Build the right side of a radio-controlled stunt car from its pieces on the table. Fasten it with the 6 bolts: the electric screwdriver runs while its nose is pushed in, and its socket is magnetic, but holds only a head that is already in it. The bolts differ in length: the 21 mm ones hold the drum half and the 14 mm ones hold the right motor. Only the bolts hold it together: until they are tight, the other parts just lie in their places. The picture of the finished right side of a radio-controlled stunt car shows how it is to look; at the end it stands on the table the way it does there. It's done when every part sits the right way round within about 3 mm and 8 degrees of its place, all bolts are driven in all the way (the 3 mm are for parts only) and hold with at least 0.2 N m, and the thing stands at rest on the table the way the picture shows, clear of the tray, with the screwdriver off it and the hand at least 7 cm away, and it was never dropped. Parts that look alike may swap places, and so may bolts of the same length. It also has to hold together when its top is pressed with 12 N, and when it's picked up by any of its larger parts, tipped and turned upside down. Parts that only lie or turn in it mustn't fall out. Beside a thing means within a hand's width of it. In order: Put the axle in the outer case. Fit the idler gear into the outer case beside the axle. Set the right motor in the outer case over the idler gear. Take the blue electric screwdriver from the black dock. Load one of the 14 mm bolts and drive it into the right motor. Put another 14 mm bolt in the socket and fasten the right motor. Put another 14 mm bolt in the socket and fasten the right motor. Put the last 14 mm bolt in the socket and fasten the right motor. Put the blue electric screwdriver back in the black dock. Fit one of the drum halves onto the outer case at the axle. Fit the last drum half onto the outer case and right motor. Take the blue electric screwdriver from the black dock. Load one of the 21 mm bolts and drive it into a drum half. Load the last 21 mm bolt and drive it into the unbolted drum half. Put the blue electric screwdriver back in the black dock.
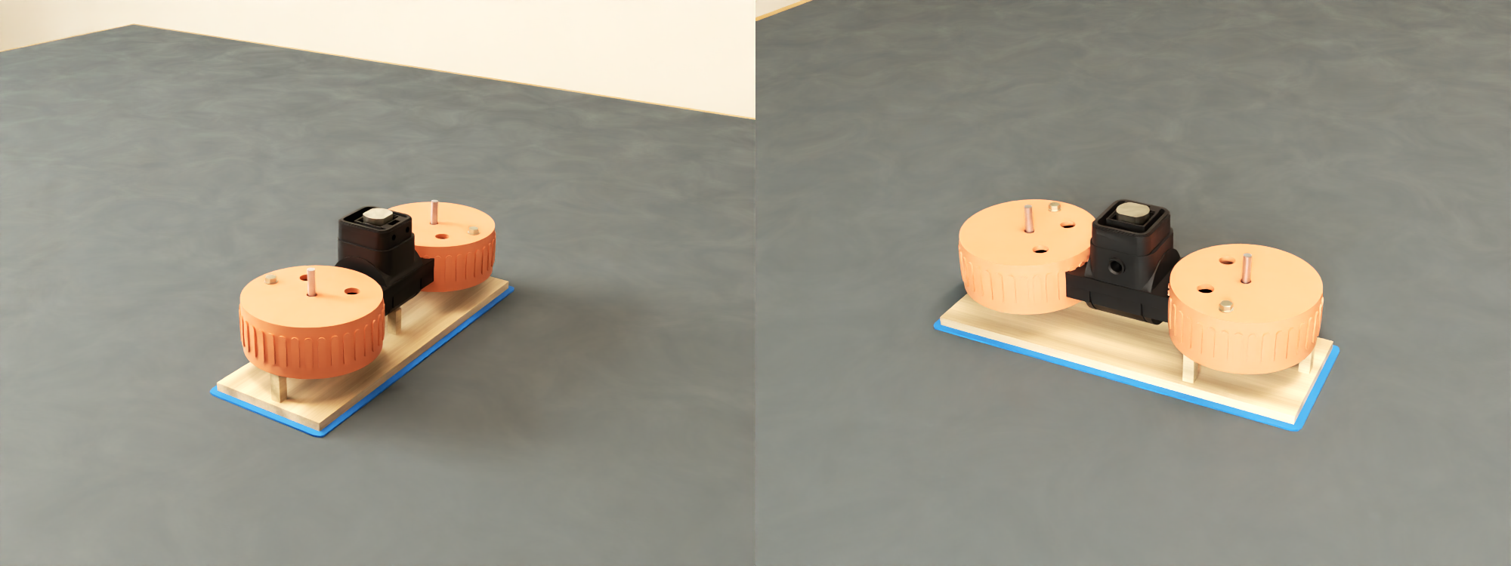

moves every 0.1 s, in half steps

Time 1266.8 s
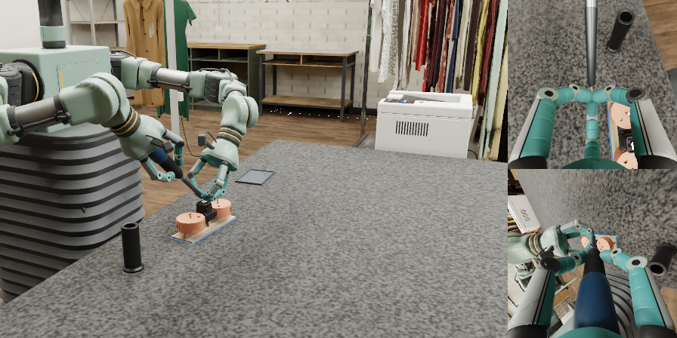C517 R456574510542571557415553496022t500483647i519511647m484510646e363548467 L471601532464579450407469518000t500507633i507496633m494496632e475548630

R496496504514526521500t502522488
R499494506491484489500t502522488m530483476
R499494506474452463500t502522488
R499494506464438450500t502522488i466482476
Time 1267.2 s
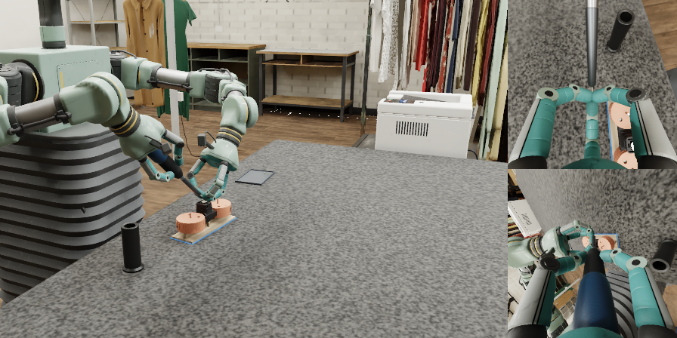C517 R456574510542571557418556490022t500483647i519511647m484510646e363548467 L470601532464579450407469518000t500507633i507496633m494496632e475548630

R498496504461432444500t502522488
R498498504461430442500t502522488
R498498502461430442500t502522488
R496498504459430444500t502521488i466481475
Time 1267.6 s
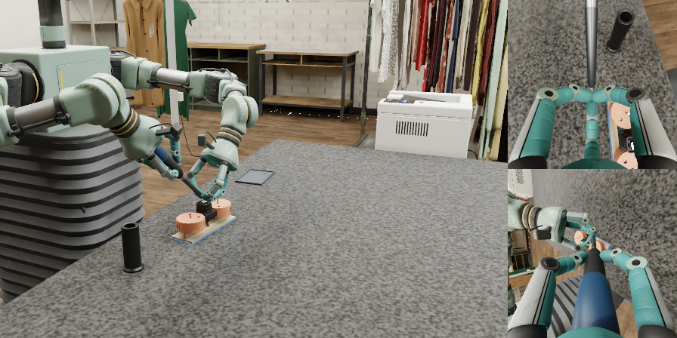C517 R456574510542570558448571452022t500483647i519511647m483510646e363548467 L471601532464579450407469518000t500507633i507496633m493496632e475548630

R496496504459430444500t502521488
R496496504459430442500t502522488
R496496504461430442500t502521488
R496496504466438450500t502521488
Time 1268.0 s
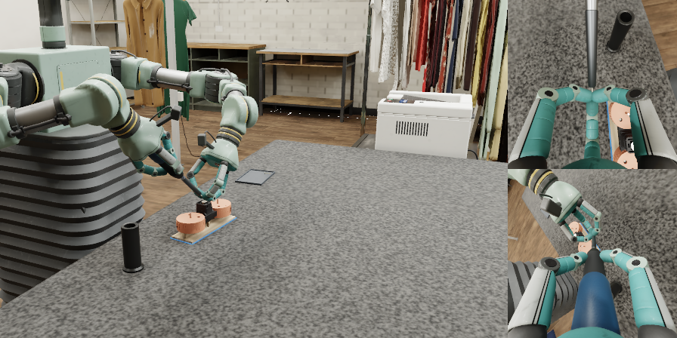C517 R455574511541570559487568428022t500483646i519511646m483510646e363548467 L470601531464579450407469518000t500507633i507496633m494496632e475548630

R496496504486474479500t502521488
R498496504510514513500t502521488
R500496504527548539500t502521488e504494500
R500496502536562550500t502521488
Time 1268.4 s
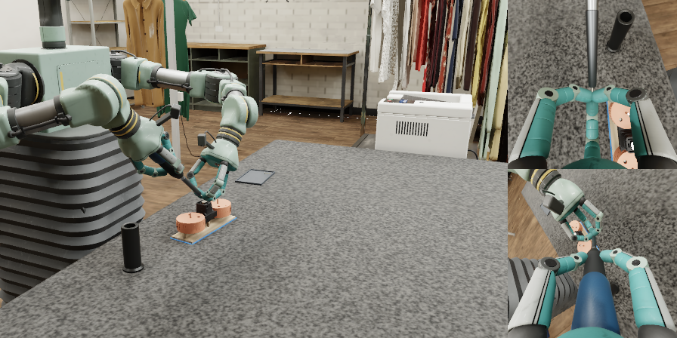C517 R455574511541570559492567426022t500483646i519511646m483510646e363548467 L470601532464579450407469518000t500507633i507496633m494496632e475548630

R500496502539566556500t502521488
R500494502539568556500t502521488
R500496502539570558500t502521488
R500496504539572558500t502521488i466482476
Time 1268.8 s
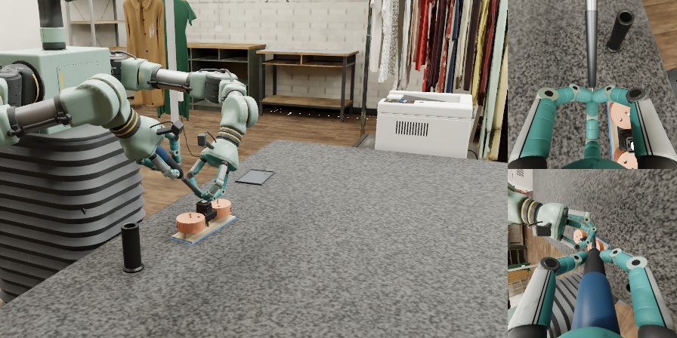C517 R456574510541570559449571452022t500483646i519511646m484510646e363548467 L470601531464579450407469518000t500507633i507496633m494496632e475549630

R500496504539572558500t502521488
R498496502536566552500t502521488i466481475
R498494500526548537500t502521488
R496492498t502521488m531484476
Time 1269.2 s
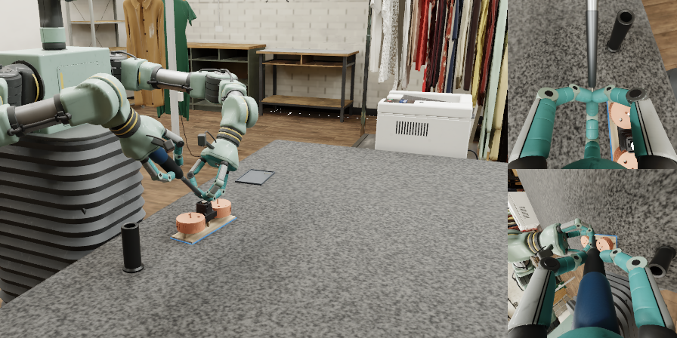C517 R456574510542570558418557490022t500483646i519511646m483510646e363547467 L470601531464579450407469518000t500507633i507496633m494496632e475549630

R496488496t502521488
R493482493t502521488
R491480491498496498500t502521488
R489478491493488491500t502521488i466482476
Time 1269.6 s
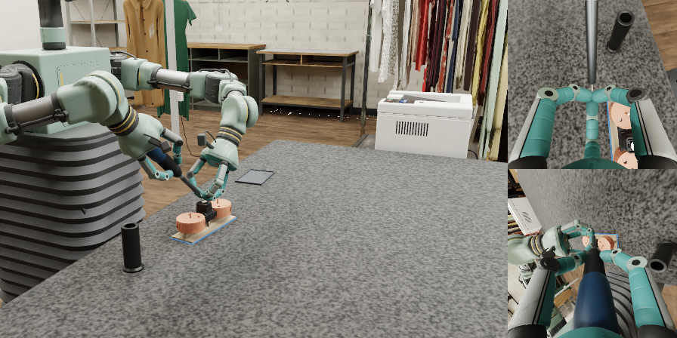C517 R455573509542570558417555493022t500483646i519511647m484510646e362547467 L470601531464579450407469518000t500507633i507496633m494496632e475549630

R487480491486476479500t502521488
R487482493479464470500t502521488 Li495502496
R485484496474454463500t502521488 L498498502
R485484496474454463500t502521488
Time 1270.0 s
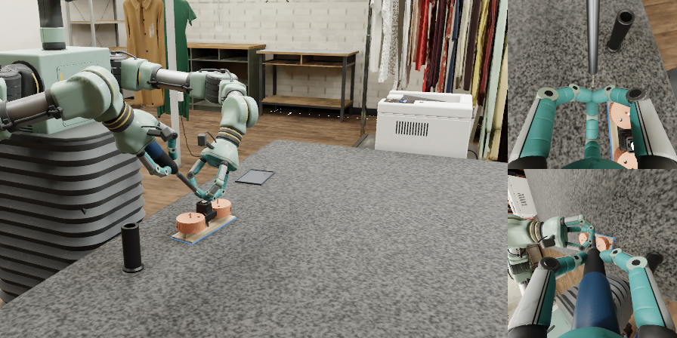C517 R453570508542570558429565472022t500483646i519511647m484510646e361546466 L471601531464579450407469518000t500507633i507496633m494496632e475549630

R488488497483470472500t502521488
R490490499494490483500t502521488 Lm504503497
Rt502521488
R496494502502504498500t502521488
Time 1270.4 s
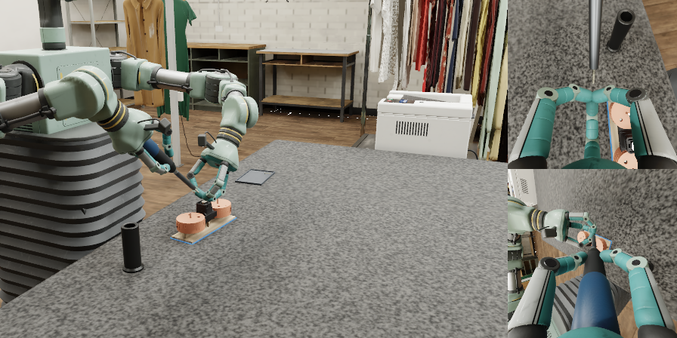C517 R452569507544568558439570464022t500483646i519511647m484510646e358546466 L471601531464579450407469518000t500507632i507496633m494496632e475549630

Rt502521488
Rt502521488
Rt502521488
Rt502521488
Rt502521488m530484476
Rt503521488
Rt503521488
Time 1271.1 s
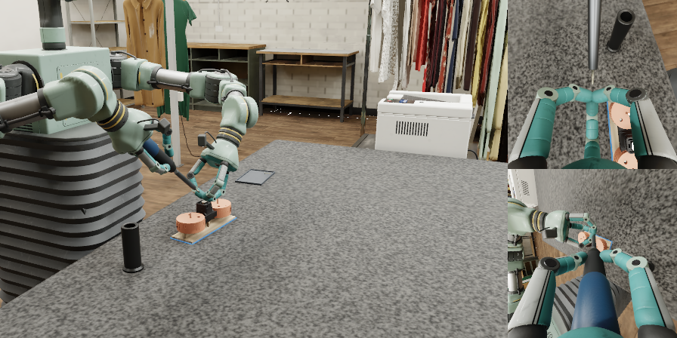C517 R452569507544568558438570465022t500483646i519511647m483510646e358546466 L470601531464579450407469518000t500507632i507496633m494496632e475549630

Rt503521488
Rt503521488
Rt503521488
Rt503521488
Rt503521488
Rt503521488
Rt503521488
Rt503521488
Rt503521488
Rt503521488
Rt503521488
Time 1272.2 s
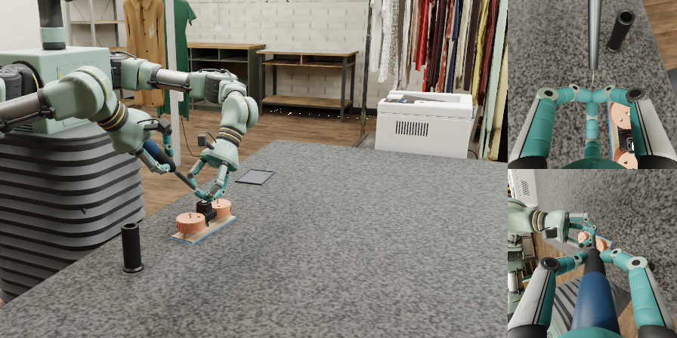C517 R452569507544568558438570465022t500483646i519511647m483510646e358546466 L471601531464579450407469518000t500507632i507496633m494496632e475549630

Rt503521488
Rt503521488
Rt503521488
Rt503521488
Rt503521488
Rt503521488
Rt503521488
Rt503521488
Rt503521488
R496494500t503521488 L499496508502498502500t500497498i496502497m503502498
R494488499t503521488 L502498514504492504500t500501499i499500498m499500499
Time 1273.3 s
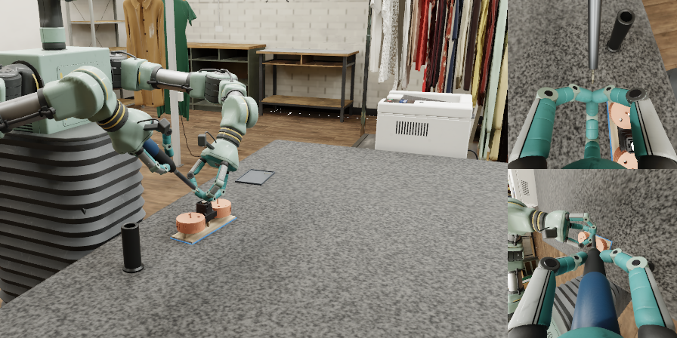C517 R452569507544568558438570465022t500483646i519511647m483510646e358546466 L471601532464579450407468517000t500507633i507496633m494496632e475549630

R494484499498502504500t503521488 L505500528511480509500t500506500i504497499m495498500
R497480506499506508500t503521488 L509502543520466516500t500507500i505497500m494497500
R506480521498510516500t503521488 L515506563527448525500i505497501m495497501
R515482541497514527500t503521488 L521508580534434530500t500503500
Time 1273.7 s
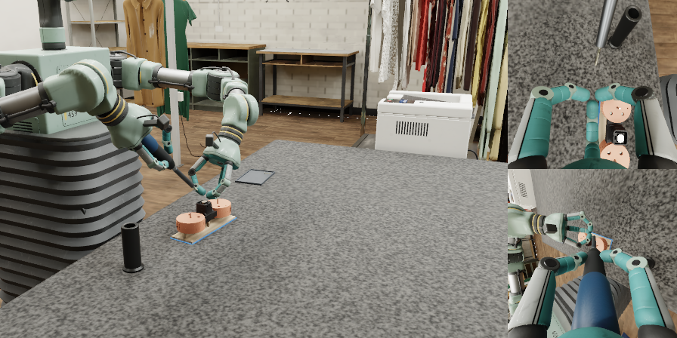C517 R452567508543571557434567466022t500483646i519511647m483510646e359545466 L472602538466581452409460496011t500514632i512493632m488493632e476548634

R529488563496520535500t503521488 L525510592538424534500
R542494586495526543500t503521488 L527512598540420536500
R552502601493532547500t503521489 L527514600540416536500
R559506610491534547500t503521489 L528514602540414536500
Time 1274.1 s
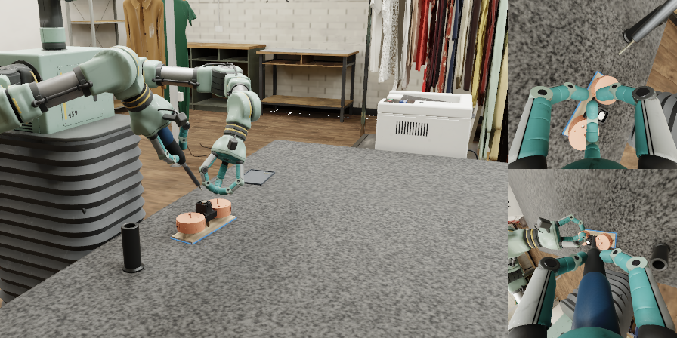C517 R457567518534579551419552473022t500483646i519511647m483510646e372541469 L476604550470584455425450457013t500514632i513493633m488493633e478546646

R559508614491536547500t503521488 L526514602540412536500
R557510614489538546500t503521488 L526514604538412534500
R557510614487540546500t503521488 L526512602538412532500
R557510614485540544500t503521488 L526512602536410530500
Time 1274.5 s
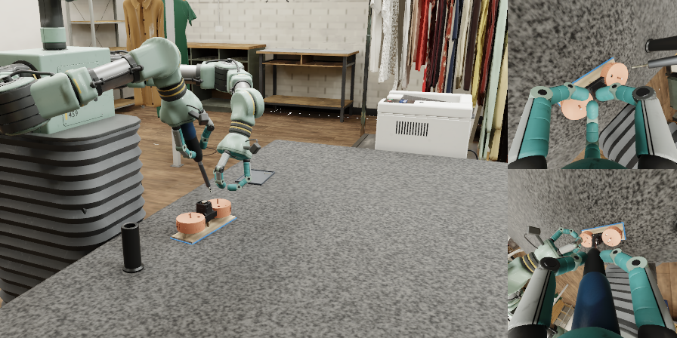C517 R467570536520590540404526491022t500483646i519511647m484510646e393535478 L481607568475588460469454417013t500514632i513493633m488493633e479543658

R559510614483540542500t503521488 L525510600536410530500
R561510614482542540500t503521488 L525512598533408528500
R559512612480542538500t503521488 L525510596531408527500
R556514606480540535500t503521488 L527510596531406525500
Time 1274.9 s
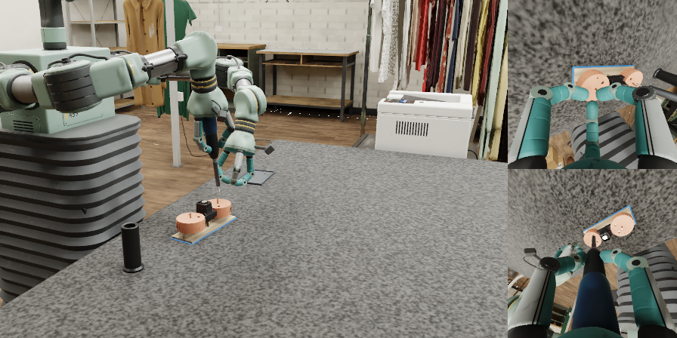C517 R477573553507596528401504511022t500483646i519511647m484510646e413529495 L486610583479591465519469407013t500514632i513493633m488493633e478542669

R547520593481536530500t503521488i466481475 L527510596529406525500e489486560
R537528576485530524500t503521488 L525514598529406523500
R524532554488522517500t503521488 L525514596527406523500
R514538533t503521488 L525516594527404521500
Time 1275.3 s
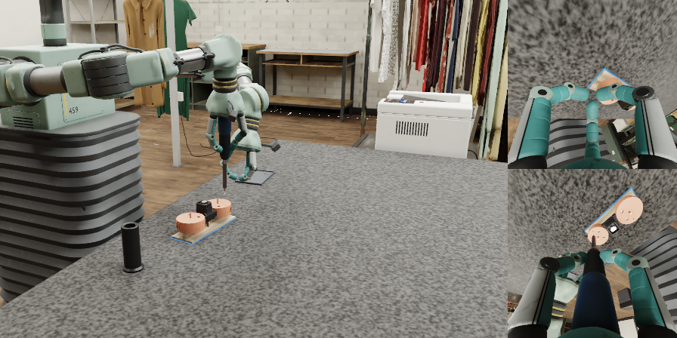C517 R483577565497598519404492526022t500483646i519511646m484510646e425525513 L490612598484594470565487425013t500514632i513493633m488493633e476539679

R504536516496508504500t503521488 L525514594526404519500
R501526506t503521488 L525512594524404517500
R496516500t503521488m530485477 L525512596524402515500
Rt503521488 L523514596522402516500
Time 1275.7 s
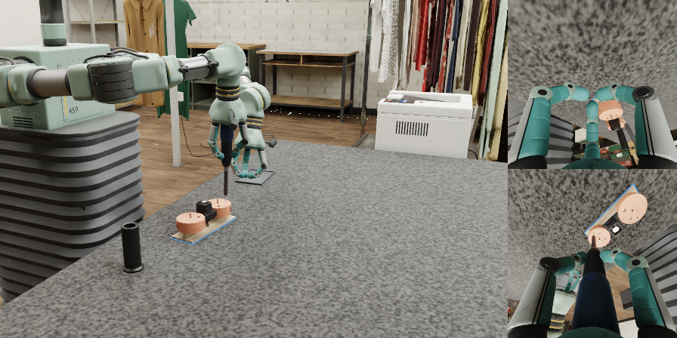C517 R483582566497598518405491529022t500483646i519511646m484510646e426528516 L495615613489596475594502467013t500514632i513493633m488493633e473539689

Rt503521488 L525514596520402514500
Rt503521488 L525514596520402514500
Rt503521488 L527514596517400512500
Rt503521488 L527516596517400510500
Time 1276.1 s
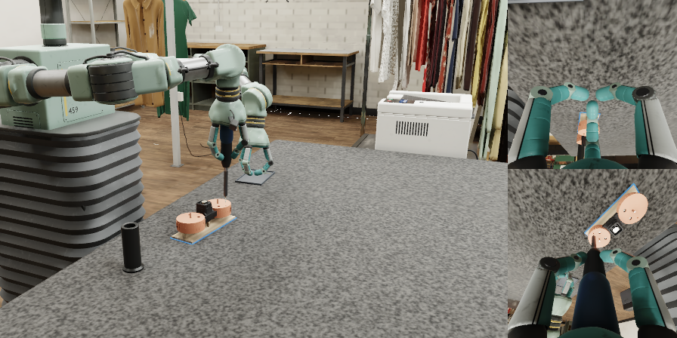C517 R483582566497598518405492529022t500483646i519511646m484510646e426529515 L499617628494598480598510519013t500514632i513493633m488493633e469540698

Rt503521488 L527518596515400508500
Rt503521488 L525518596515400506500
Rt503521488 L525516596513400505500
Rt503521488 L523514596511400505500e476504539
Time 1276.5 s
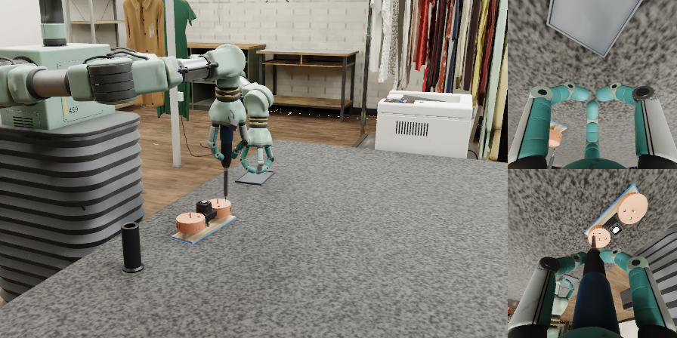C517 R483582566497598518405492529022t500483646i519511646m484510646e426529515 L503621643499599486574510567013t500514632i513493633m488493633e464542705

Rt503521488 L523514594510400503500
Rt503521488 L525514596508400501500
Rt503521488 L527510596508398499500
Rt503521488 L527510596506398499500
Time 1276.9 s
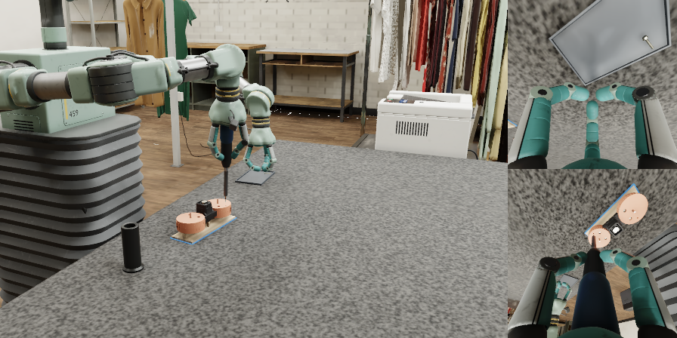C517 R483582566497598518405492529022t500483646i519511646m484510646e426530516 L508623658504600491529507595013t500514632i513493633m488493633e460542712

Rt503521488 L525512596506398497500
Rt503521488 L525512596504400498500
Rt503521488 L525510592502404496500
Rt503521488 L524510584501412494500
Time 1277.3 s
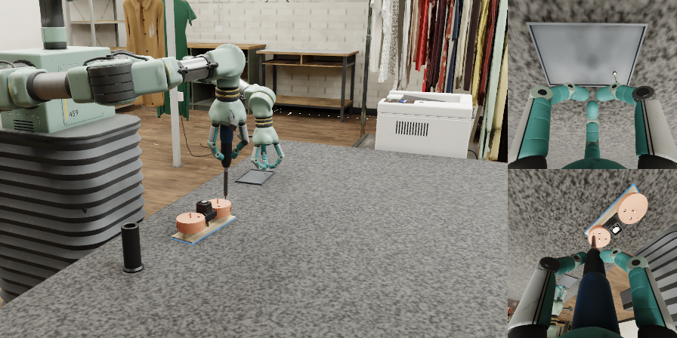C517 R483582566497598518405492529022t500483646i519511646m484510646e426530516 L512625671508600496483505598013t500514632i513493633m488493633e455544717

Rt503521488 L518508568501426494500
Rt503521488 L514504551501446494500e495500507
Rt503521488 L508502531500464496500
Rt503521488 L502498518
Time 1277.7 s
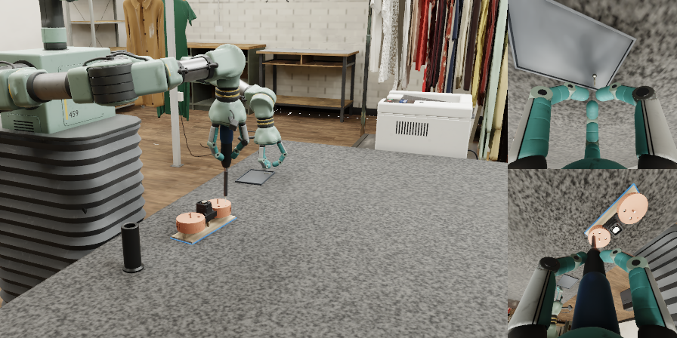C517 R483582566497598518405492529022t500483646i519511646m484510646e426530515 L515627681512599500450506586013t500514632i513493633m488493633e453544719

Rt503521488
Rt503521488
Rt503521488
Rt503521488
Rt503521488
Rt503521488
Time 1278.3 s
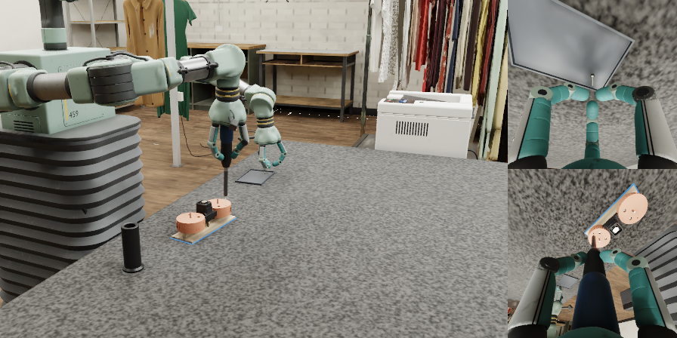C517 R483582566497598518405492529022t500483646i519511646m484510646e426530516 L515627681512599500448506585013t500514632i513493633m488493633e453544720

Rt503521488
Rt503521488
Rt503521488
Rt503521488
Rt503521488
Rt503521488
Rt503521488
Rt503521488
Rt503521488
Rt503521488
Rt503521488
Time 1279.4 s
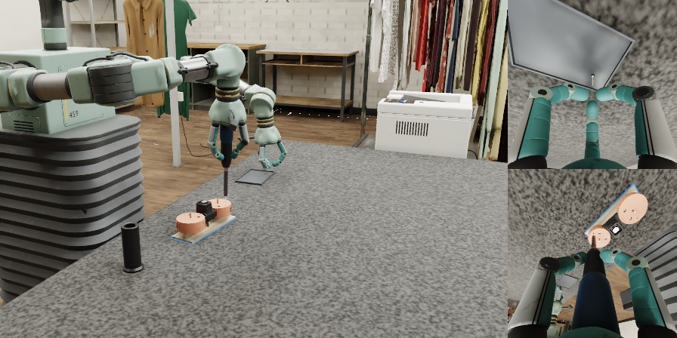C517 R483582566497598518405492529022t500483646i519511646m484510646e426530516 L515627681512599500448506585013t500514632i513493633m488493633e453544720

Rt503521488
Rt503521488
Rt503521488
Rt503521488
Rt503521488
Rt503521488
Rt503521488
Rt503521488
Rt503521488
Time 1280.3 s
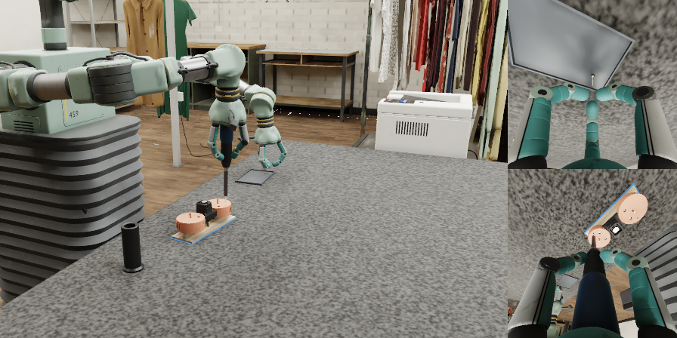C517 R483582566497598518405492529022t500483646i519511646m484510646e426530516 L515627681512599500448506585013t500514632i513493633m488493633e453544720

Rt503521488
Rt503521488
Rt503521488
Rt503521488
Rt503521488
Rt503521488
Rt503521488
Rt503521488
Rt503521488
R498500500t503521488
R498504500t503521488
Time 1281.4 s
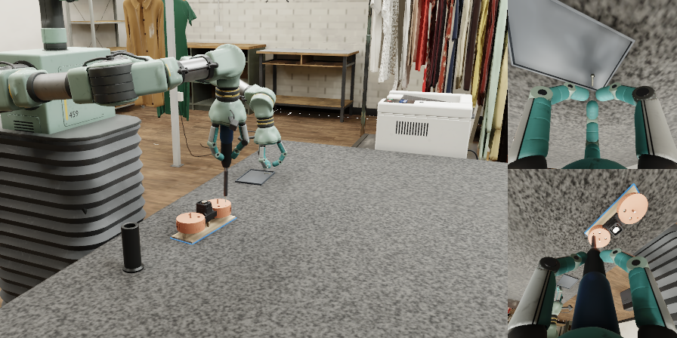C517 R483583566497598518405492529022t500483646i519511646m484510646e426530516 L515627681512599500448506585013t500514632i513493633m488493633e453544720

R498508502t503521488
R496510500t503521488
R496508500t503521488
Rt503521488
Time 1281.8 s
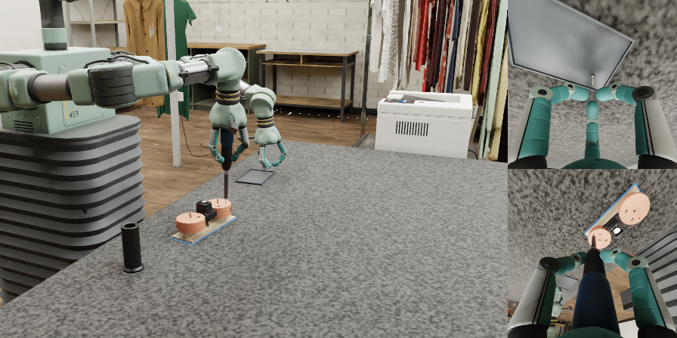C517 R483585567497598518405492529022t500483646i519511646m484510646e426531516 L515627681512599500448506585013t500514632i513493633m488493633e453544720

R496502498t503521488
R496500498t503521488
R498500498t503521488
Rt503521488
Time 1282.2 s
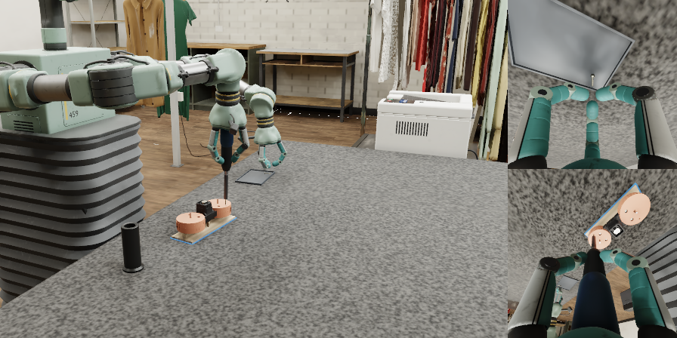C517 R483585566497598518405492529022t500483646i519511646m484510646e426531516 L515627681512599500448506585013t500514632i513493633m488493633e453544720

Rt503521488i466482476
R498498496t503521488
Rt503521488
R496496496t503521488
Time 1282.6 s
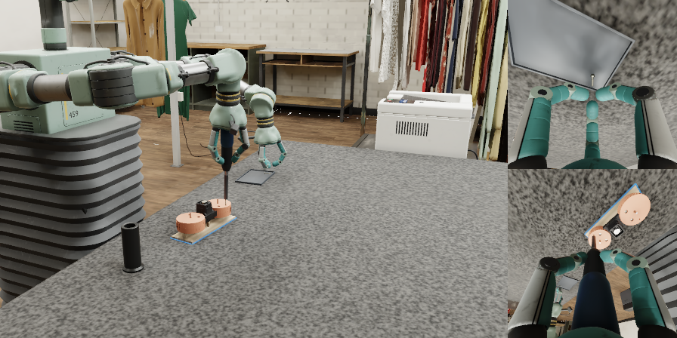C517 R483585566497598519405491529022t500483646i519511646m484510646e426531516 L515627681512599500448506585013t500514632i513493633m488493633e453544720

R498496496t503521488
Rt503521488
R498496496t503521488
Rt503521488
